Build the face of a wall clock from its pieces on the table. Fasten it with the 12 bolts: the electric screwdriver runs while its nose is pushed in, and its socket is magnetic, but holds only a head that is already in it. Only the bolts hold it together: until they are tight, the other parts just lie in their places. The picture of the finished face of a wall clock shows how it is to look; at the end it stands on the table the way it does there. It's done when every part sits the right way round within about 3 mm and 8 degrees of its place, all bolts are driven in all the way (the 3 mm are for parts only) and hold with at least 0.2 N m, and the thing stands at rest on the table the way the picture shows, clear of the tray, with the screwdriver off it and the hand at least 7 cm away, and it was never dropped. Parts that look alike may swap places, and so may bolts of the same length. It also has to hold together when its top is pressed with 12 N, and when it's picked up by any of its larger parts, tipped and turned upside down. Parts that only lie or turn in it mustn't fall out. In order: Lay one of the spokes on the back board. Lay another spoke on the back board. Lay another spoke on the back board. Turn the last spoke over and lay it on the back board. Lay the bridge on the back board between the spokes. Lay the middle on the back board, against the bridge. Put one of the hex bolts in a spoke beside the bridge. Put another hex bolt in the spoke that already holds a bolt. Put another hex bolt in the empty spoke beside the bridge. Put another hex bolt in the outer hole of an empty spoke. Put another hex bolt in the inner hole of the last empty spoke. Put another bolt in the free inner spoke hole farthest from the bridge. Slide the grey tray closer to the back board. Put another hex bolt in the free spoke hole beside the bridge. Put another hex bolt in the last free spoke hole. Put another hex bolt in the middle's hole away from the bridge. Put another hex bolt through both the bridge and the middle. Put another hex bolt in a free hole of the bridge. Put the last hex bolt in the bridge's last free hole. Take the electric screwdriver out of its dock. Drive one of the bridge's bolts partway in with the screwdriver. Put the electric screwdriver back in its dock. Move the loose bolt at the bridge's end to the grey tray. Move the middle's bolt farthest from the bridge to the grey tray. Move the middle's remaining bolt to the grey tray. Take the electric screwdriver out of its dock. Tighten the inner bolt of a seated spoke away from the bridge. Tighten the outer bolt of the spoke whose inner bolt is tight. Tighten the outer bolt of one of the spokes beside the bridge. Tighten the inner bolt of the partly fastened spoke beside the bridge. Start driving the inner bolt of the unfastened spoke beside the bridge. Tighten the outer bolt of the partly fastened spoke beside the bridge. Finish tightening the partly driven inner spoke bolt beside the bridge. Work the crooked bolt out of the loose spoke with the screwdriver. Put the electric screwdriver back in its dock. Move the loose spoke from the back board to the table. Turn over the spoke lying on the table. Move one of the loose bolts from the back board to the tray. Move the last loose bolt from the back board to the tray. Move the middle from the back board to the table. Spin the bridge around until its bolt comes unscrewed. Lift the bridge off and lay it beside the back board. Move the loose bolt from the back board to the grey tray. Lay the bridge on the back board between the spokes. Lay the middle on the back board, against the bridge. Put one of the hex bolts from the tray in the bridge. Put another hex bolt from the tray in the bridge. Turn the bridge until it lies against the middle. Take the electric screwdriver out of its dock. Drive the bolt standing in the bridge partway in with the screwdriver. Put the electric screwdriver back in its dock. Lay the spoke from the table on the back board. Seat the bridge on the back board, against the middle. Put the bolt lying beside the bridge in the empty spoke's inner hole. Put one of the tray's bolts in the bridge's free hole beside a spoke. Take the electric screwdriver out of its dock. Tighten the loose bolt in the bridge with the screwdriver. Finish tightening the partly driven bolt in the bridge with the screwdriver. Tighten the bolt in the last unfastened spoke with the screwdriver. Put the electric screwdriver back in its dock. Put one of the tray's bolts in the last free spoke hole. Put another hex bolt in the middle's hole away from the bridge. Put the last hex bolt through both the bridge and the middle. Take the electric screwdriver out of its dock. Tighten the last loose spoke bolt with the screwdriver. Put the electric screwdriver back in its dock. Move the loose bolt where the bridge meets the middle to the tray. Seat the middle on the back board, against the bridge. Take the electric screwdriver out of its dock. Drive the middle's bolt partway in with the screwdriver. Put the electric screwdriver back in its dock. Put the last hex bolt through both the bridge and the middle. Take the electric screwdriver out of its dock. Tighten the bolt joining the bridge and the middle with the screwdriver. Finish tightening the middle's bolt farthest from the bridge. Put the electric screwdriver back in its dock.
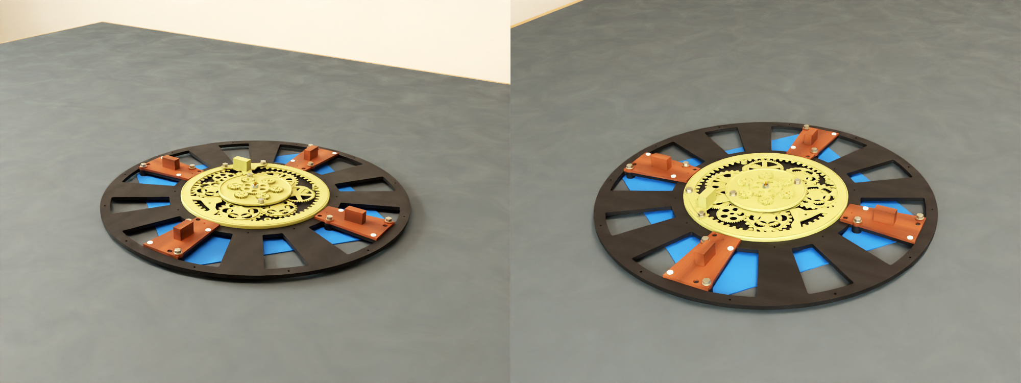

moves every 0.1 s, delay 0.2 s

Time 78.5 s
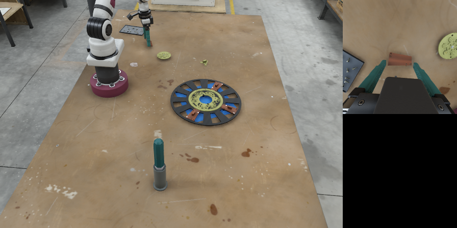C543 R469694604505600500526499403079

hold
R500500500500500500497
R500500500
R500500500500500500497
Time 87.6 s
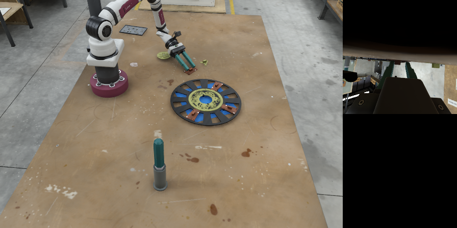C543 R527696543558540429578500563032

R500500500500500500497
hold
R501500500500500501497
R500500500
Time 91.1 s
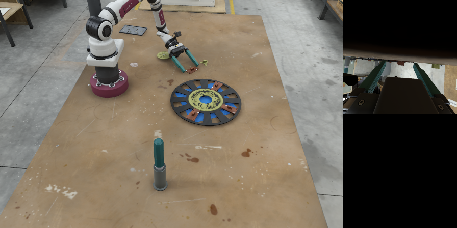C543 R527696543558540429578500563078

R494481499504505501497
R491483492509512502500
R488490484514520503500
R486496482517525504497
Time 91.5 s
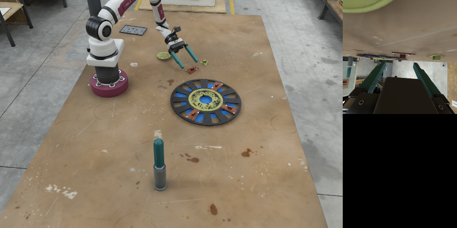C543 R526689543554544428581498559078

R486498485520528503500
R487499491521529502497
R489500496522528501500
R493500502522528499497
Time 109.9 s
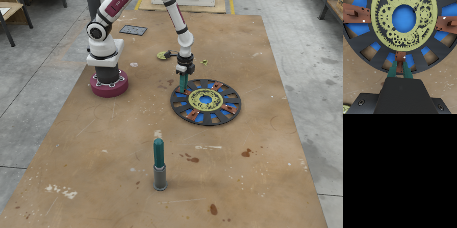C543 R516694496500600498447498415017

R500495500
R501489502500502500500
R503482504500505500500
R507481511500511500500
R511486521500522500500
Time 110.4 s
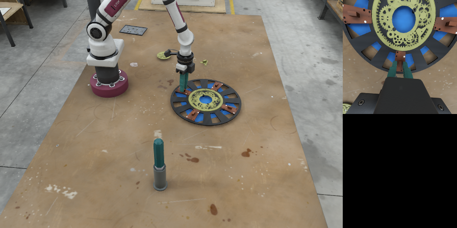C543 R516693496500600498447498415017

R515492531500531500500
R518497537500535499500
R519499541501537499500
R520500542501538499500
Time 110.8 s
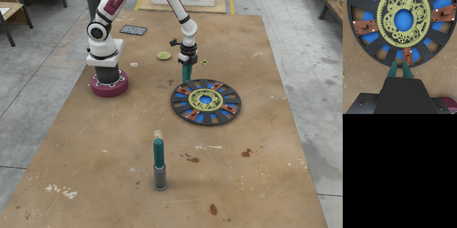C543 R520686505499600497425498434017

R519500542501539499500
R518500540501538499500
R518500540501538499506
R520500541501539499500
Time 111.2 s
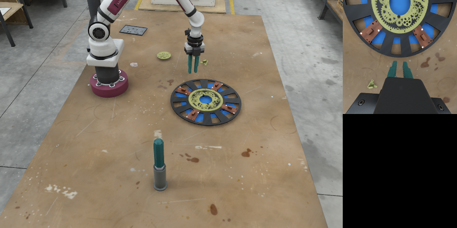C543 R528686522499600496401498483017

R521499541501538499500
R520499540501538499500
R518499539501538498500
R517498538501537498500
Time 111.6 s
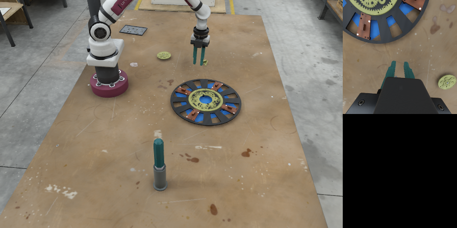C543 R535685539497600497407499537023

R515498534501532499500
R511500526501524499500
R507501516501515499500
hold
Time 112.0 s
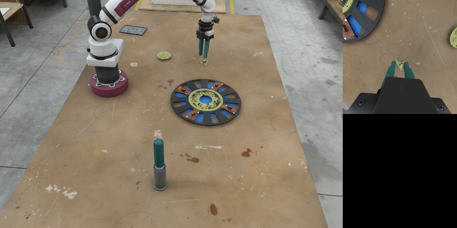C543 R542684555497600498438500578023

hold
hold
hold
hold
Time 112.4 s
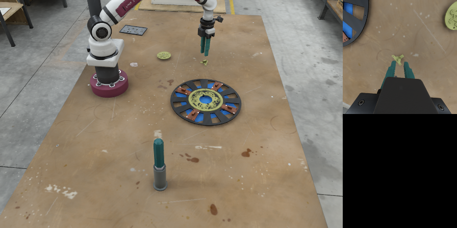C543 R544685560498600499449500586023

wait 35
R501506501500501500500
R503514501500502500500
R504520501501502500500
R503524501501502500500
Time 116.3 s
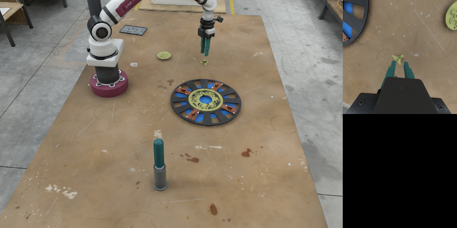C543 R544685560498600499449500586023

R502520501
R501513501500501500477
R500507500
hold
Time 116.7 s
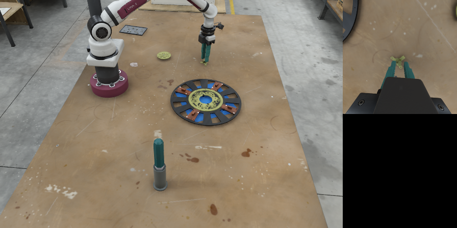C543 R545694560498600500451499587023

hold
hold
hold
hold
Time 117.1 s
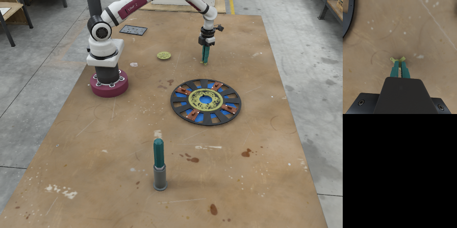C543 R545696560498600500452499588007

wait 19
R500494500
R500487500500499499500
R499479495500495500500
R498475488500489500500
R496481477500480501500
R495491469499470501500
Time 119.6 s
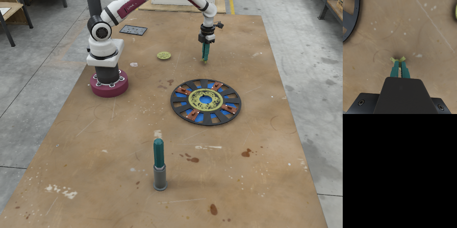C543 R545692560499600500451499587007

R494497463499464500500
R493500461499462500500
R493500460499462501500
R494500460499462501500
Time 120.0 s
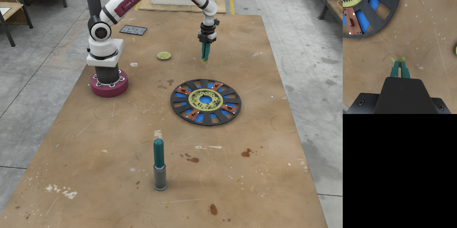C543 R543686547499600500420499561007

R494500460499462500500
R493501459499461500500
R493500458499461501500
R493499458499462501500
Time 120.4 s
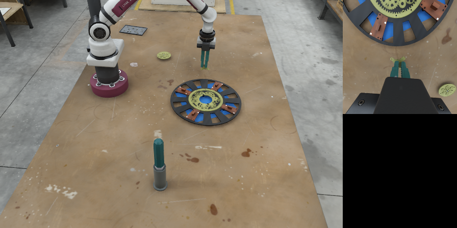C543 R541686530499600499401499510007

R493499459499462501500
R494499459499461500500
R494500460499462500500
R494501463499465500500
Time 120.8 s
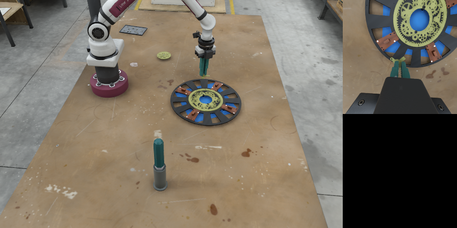C543 R538685513500600499410499456007

R495506472499473501500
R497512481499483501500
R499514491499492500500
R500512497499497499500
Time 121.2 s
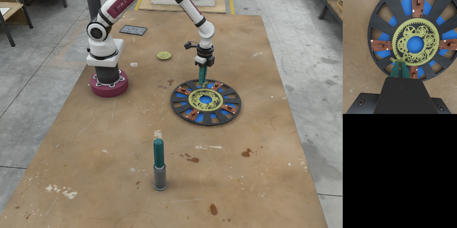C543 R537686499501600499438500421007

R500507500
hold
hold
hold
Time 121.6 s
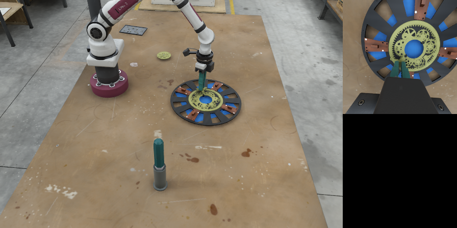C543 R536691495501600498448499415007

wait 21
R500502499501499501500
R500504498502498502500
R500505498
hold
hold
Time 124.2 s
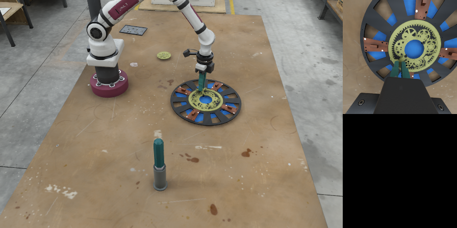C543 R536692495499600499449499414007

hold
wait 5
R500500500499500500500
R500500501498501500500
R500500501498501499500
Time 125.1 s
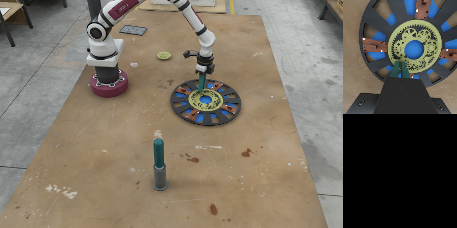C543 R536693495499600499449499414007

hold
hold
hold
hold
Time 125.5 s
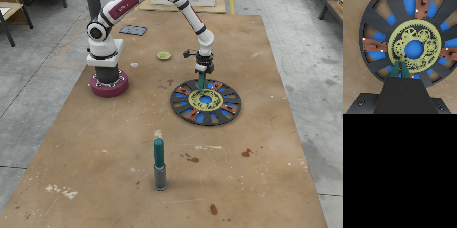C543 R536693495500600497448498414007

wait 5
R500502500
hold
hold
R500501500
hold
hold
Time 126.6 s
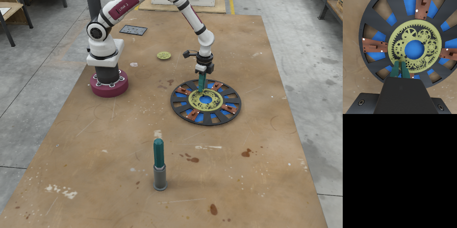C543 R536693495500600497448498414007

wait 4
R500501500499500501515
R500501500499500501510
R500501500500500500500
hold
hold
hold
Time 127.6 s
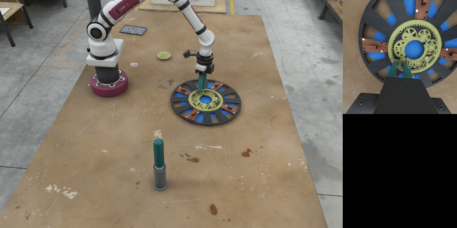C543 R536693495500600497448497414017

hold
R500498500
R500495499
R503489498
R507484496
R513481494
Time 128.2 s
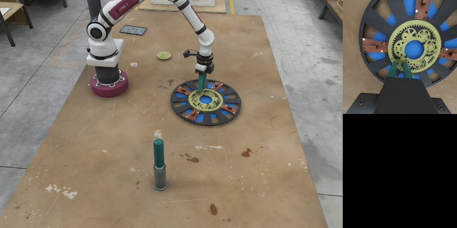C543 R536692495500600497448497414017

R518482491
R516486492
R511491495
R506496497
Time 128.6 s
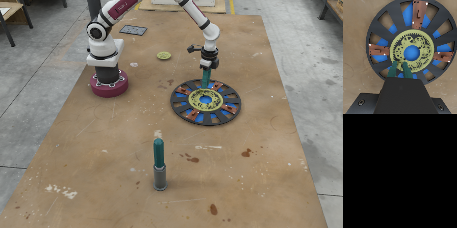C543 R541685493500600497448497414017

hold
hold
hold
hold
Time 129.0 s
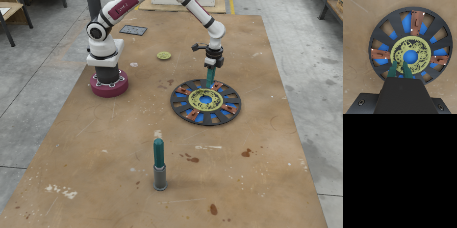C543 R544683491500600497448497414017

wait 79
R495499503
R490498505
R486498507501500500500
R486498507
R490498505501500500500
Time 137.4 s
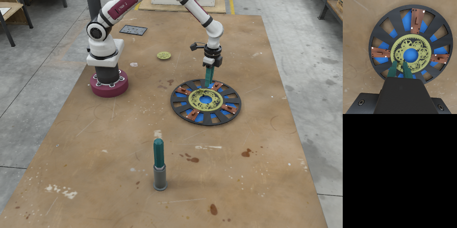C543 R542682492500600497448497414017

hold
hold
hold
hold
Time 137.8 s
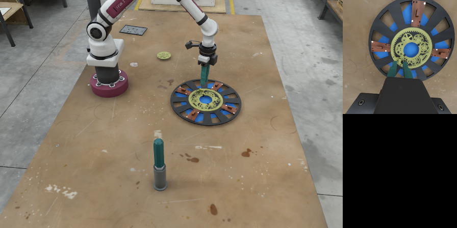C543 R538681494501600498448499414017

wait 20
R499505501
R497513502
R495520502
R495524502500501499500
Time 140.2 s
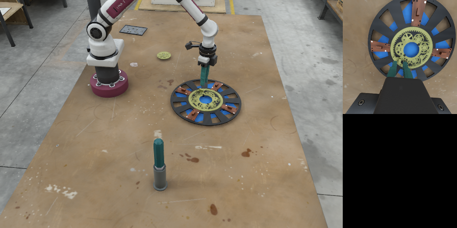C543 R538682494500600498448499414017

R497521502
R499514501500500499497
R500507500500500500500
hold
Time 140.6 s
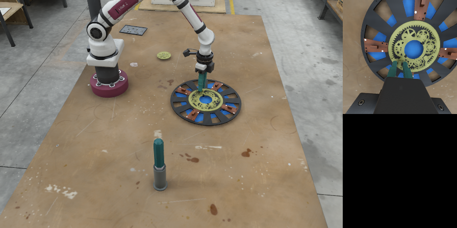C543 R536692495501600498448499415017

R500500500500500500497
hold
R500500500500500500497
hold
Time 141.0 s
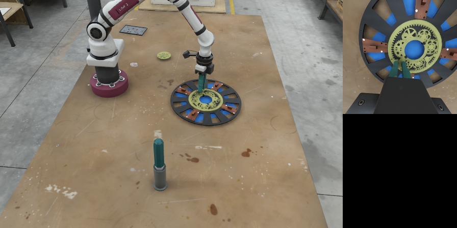C543 R536693495501600498448499415011

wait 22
R499500500499501500500
hold
hold
hold
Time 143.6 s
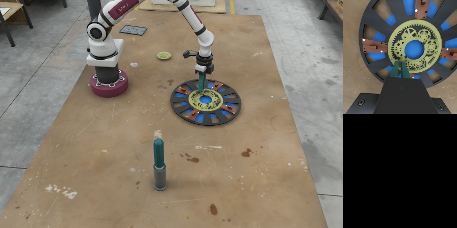C543 R536693495501600498447499415007

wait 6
R500500500500500500510
hold
hold
hold
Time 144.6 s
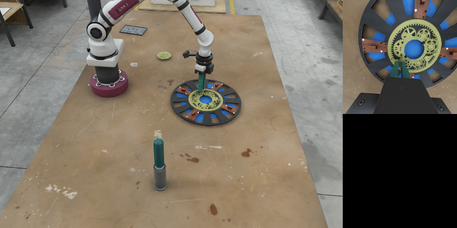C543 R536693495501600497447498415007

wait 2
R500499500
R500497500
R501493499
R504487498
R509482496
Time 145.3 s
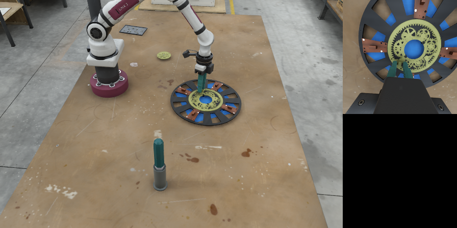C543 R536693495501600497447498415017

R516481493
R518483491
R515489492
R510494495
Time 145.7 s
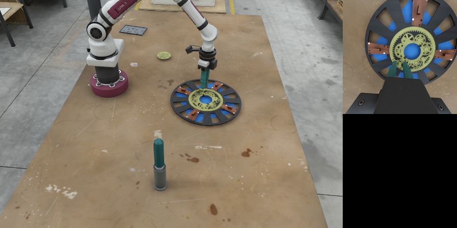C543 R540686493501600498447498415017

hold
hold
hold
hold
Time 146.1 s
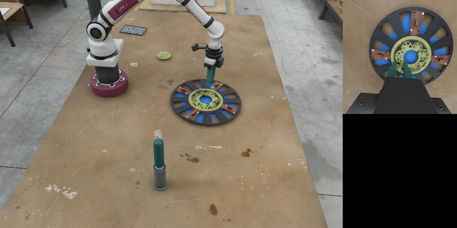C543 R544683491501600498447498415017

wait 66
R499500501
R495500507500497500500
R490500515500493500509
R484501528500489500500
R478501539500485500517
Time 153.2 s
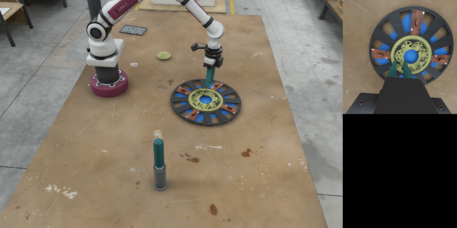C543 R543683492501600497448498415017

R474502545501483500500
R472501547501482501507
R472500547501481501500
R472500547501481501507
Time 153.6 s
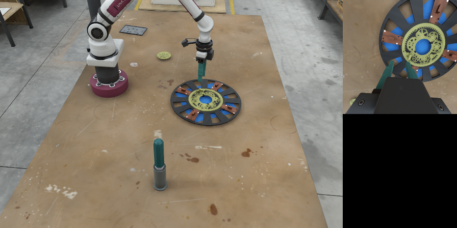C543 R535683507502600497466498406034

R471500546501482501500
R471501546501482501508
R471502546501482501500
R471502546501481501507
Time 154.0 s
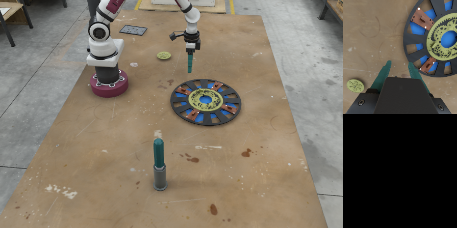C543 R525683524502600498489498401048

R471502547501481502500
R472503548501481501507
R471503548502482501500
R471502546502482501510
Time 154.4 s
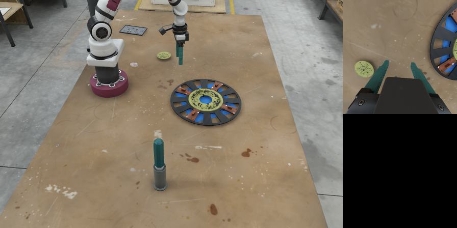C543 R513684542503600498516497401063

R471500545502482501500
R473500542501483501500
R480500533501487501500
R487501522501492501500
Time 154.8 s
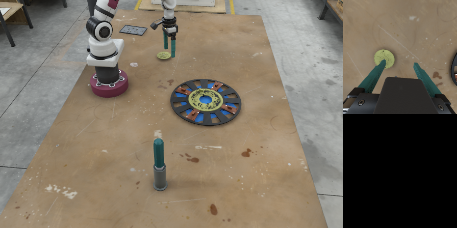C543 R499685564503600499544498410080

R494500511
R498500504501499501500
hold
hold
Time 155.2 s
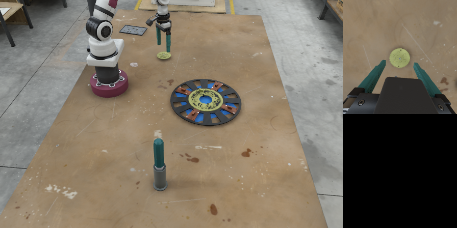C543 R493685574503600499555498417080

hold
hold
hold
hold
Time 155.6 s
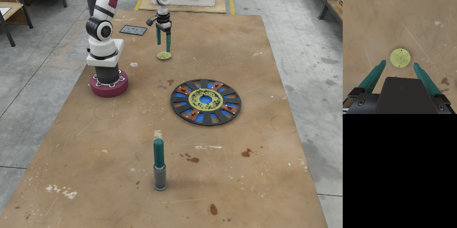C543 R493685574502600500555499417080

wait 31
R500501500
R501508500500501500500
R501516499500502500500
R500521499500503500500
R500522499501503500500
R500518500
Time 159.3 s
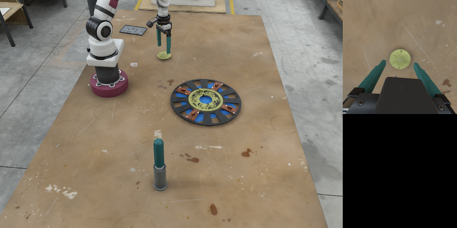C543 R493687574502600500555499416080

R500512500
R500507500
R500505500
R500503500
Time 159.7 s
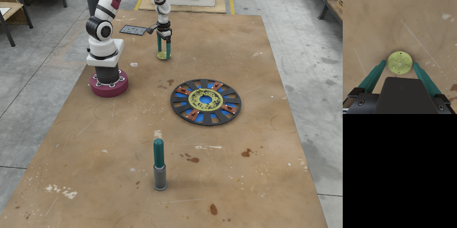C543 R493695573502600500552500414080

R500502500
R500502500
hold
hold
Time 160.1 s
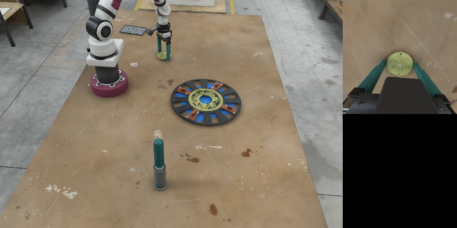C543 R493697573502600501552500415080

R500501500
hold
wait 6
R500498500
R500495500
